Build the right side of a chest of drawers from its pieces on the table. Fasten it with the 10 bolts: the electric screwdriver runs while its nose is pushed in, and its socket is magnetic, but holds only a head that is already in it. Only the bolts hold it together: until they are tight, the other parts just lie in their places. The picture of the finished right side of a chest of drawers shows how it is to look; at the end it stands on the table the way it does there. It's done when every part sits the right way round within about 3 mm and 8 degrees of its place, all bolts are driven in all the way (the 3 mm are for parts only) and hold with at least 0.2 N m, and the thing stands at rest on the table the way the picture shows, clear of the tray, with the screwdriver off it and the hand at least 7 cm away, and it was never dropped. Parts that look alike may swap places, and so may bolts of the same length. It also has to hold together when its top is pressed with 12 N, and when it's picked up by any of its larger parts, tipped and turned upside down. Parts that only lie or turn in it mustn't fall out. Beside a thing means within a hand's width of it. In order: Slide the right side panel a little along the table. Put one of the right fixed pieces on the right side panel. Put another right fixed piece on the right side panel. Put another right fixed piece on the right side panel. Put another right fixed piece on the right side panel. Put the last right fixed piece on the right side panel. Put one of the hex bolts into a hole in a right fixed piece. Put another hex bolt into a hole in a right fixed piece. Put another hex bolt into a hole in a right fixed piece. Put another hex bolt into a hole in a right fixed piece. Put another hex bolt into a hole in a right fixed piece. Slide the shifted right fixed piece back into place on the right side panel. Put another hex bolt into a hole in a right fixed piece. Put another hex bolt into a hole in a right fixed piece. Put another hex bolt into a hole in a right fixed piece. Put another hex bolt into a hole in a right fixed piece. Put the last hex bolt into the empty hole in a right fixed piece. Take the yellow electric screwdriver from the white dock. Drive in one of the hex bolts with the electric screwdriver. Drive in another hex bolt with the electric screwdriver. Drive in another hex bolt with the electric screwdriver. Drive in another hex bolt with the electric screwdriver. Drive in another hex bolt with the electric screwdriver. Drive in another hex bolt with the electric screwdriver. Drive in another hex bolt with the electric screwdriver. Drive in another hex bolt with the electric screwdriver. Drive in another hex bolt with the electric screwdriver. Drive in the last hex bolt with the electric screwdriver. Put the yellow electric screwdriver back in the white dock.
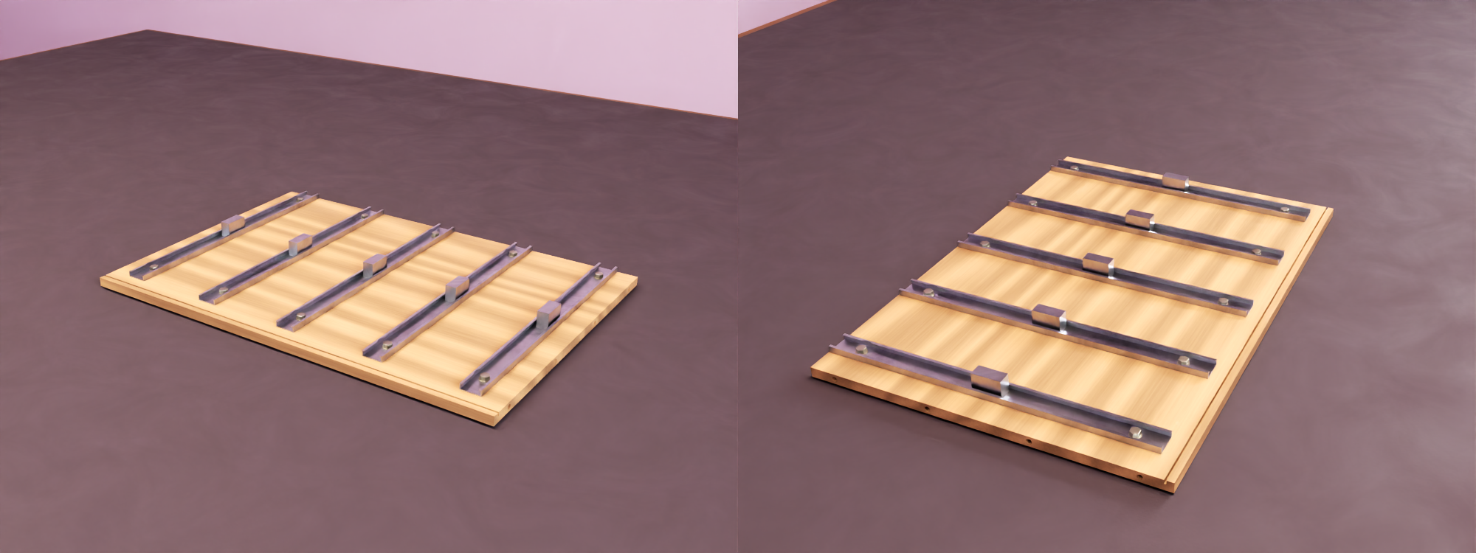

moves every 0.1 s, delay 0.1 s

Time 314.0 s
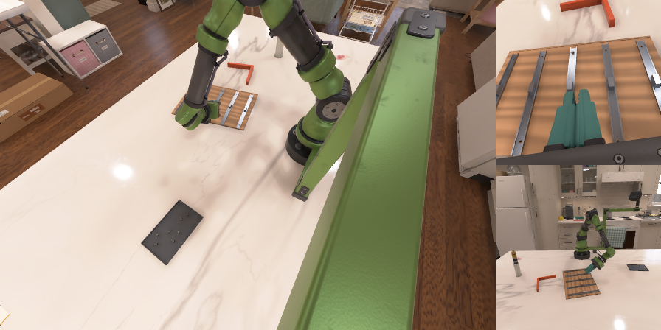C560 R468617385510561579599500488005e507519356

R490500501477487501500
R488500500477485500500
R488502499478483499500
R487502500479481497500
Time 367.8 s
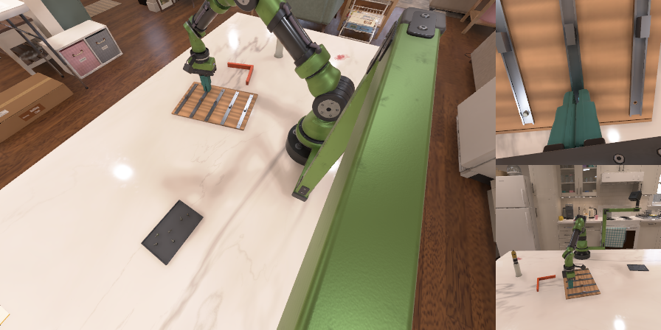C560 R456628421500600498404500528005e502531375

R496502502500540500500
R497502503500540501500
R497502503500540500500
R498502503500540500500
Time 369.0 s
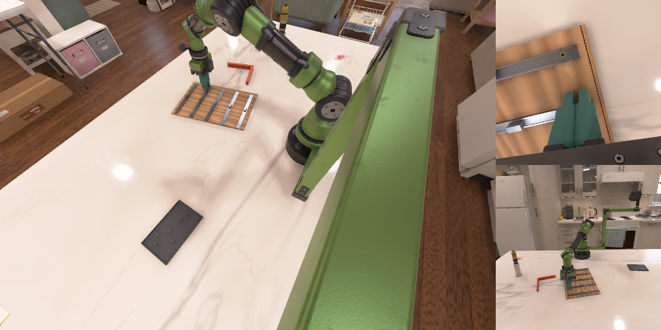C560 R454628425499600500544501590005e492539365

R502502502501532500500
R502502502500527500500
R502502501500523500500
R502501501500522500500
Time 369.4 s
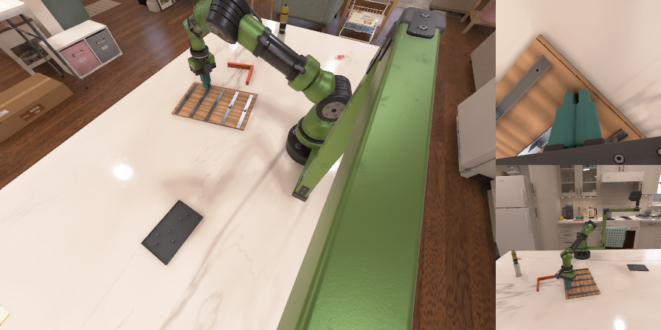C560 R455628426499600501580500560005e490541363

R502501501500522500500
R502502500500521500500
R502502500500521499500e494509492
R502502499500521499500e490515489
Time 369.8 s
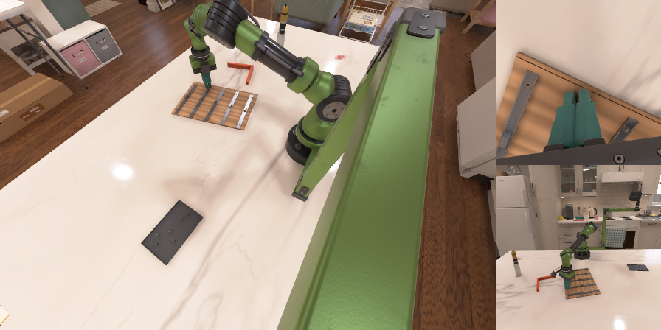C560 R456628427499600501595501532005e489543361

R503502499500521500500e488520486
R502501499500519500500e489521487
R501501499500515499500e490523489
R500501499500509499500e492520491
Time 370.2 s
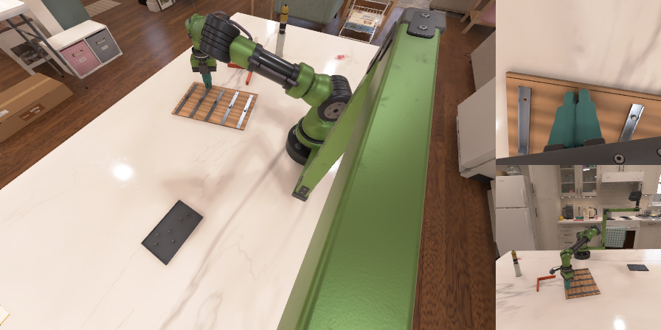C560 R457628427500600501600500500005e484553355

R500500499500504500500
Re498506497
hold
hold
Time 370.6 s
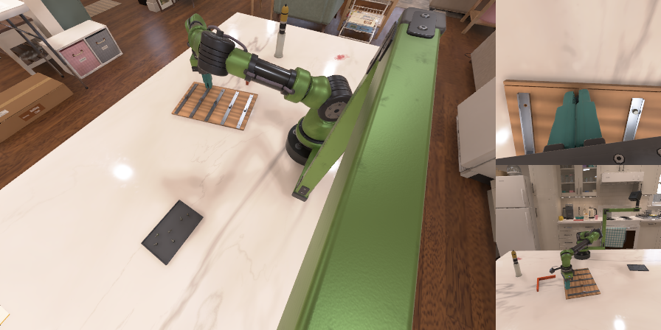C560 R457628427500600502600500494005e482556354

hold
hold
R500500499500500500514
R500500499500500500508
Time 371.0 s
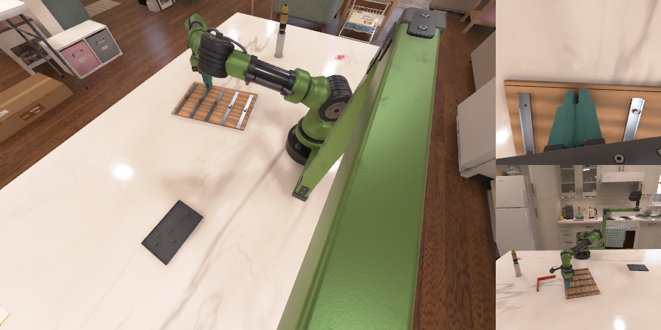C560 R457628427500600502600500494005e482556354

hold
R500500499499500500500
hold
hold
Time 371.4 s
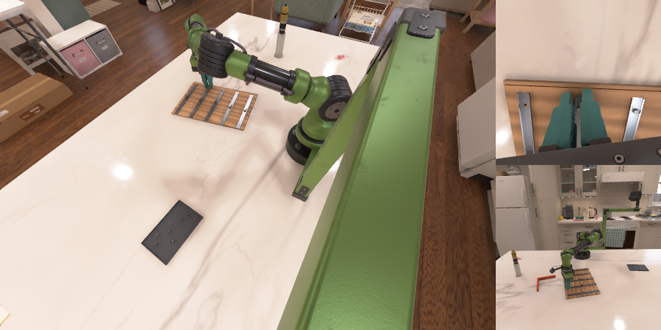C560 R457628426500600501600500494013e482556354

hold
R499499500
R499497500e499504498
R500495498
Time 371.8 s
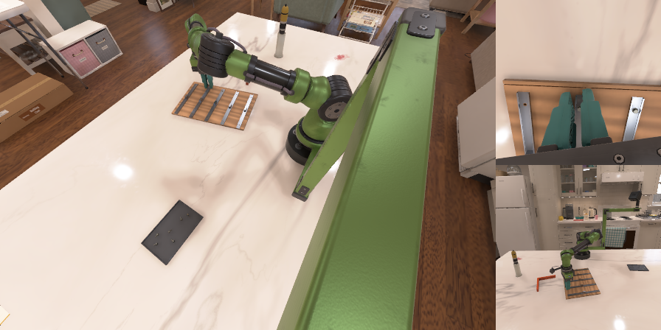C560 R457628426500600501600500494013e482556353

R500493494e498502491
R500492489e498503486
R500492486e497505483
R500494488
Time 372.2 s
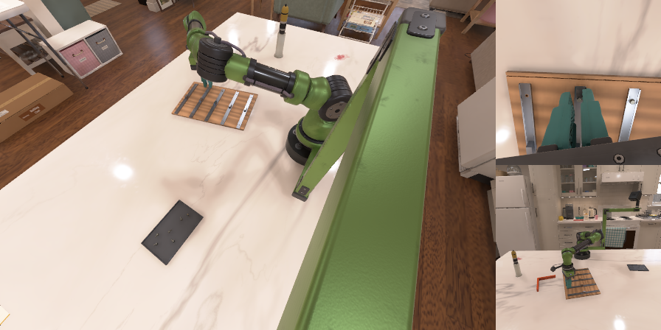C560 R457625423500600502600500494013e481558348

R500496492
R500498495
R500499498
hold
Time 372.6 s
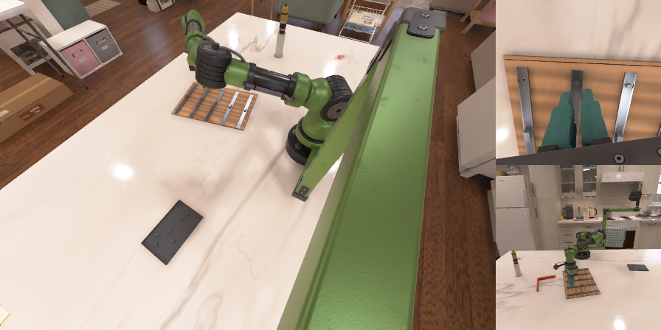C560 R457624420500600501600500494013e481557346

hold
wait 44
R500499500500498500513
R499497499500496500500
R498496496500490500500
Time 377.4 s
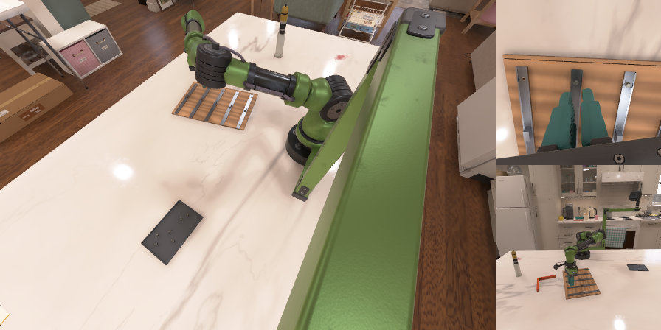C560 R457623420500600501600500495013e481557346

R498496492500481500500
R497496488500472500500
R496495485500464500500
R495496482500458500500e507482489
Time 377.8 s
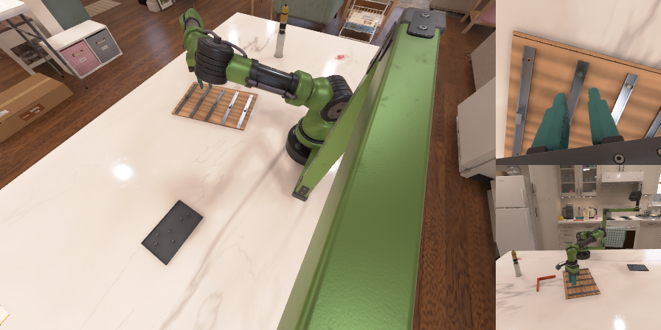C560 R456622417499600501598500521026e483553344

R495496480500456500500
R495496478500456500500
R497497478500456500500
R497497478500455500500
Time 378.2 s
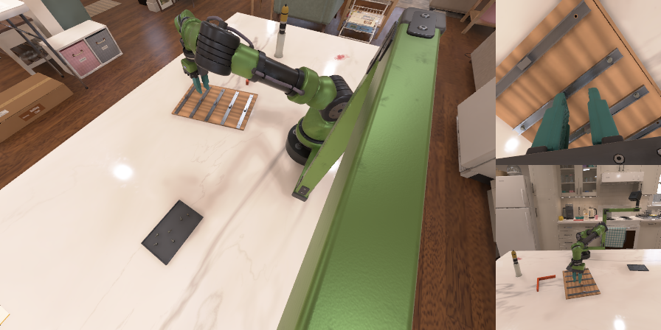C560 R454620409499600501567500575026e486544339

R498497478500455500500
R498496478500456500500
R498496477500456500500
R499497477500456500500
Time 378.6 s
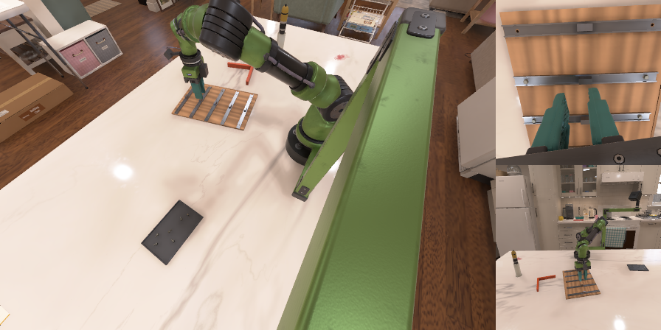C560 R453619399498600500507500600026e492535336

R500497477500456500500e513484497
R501497477499455500500
R502497477499455500500
R503497477500456500500
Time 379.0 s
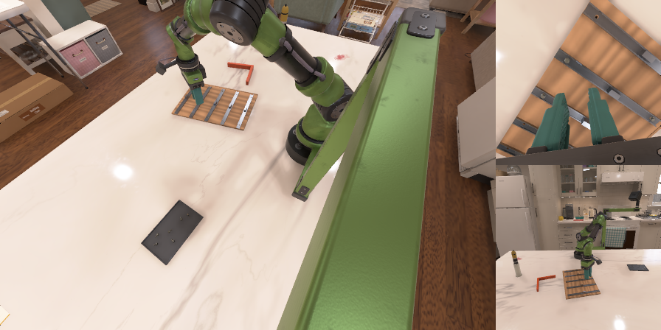C560 R452617389498600499444500583026e498527335

R503496477500456500500
R502496477499456500500
R503497478499456500500
R504497478499456500500
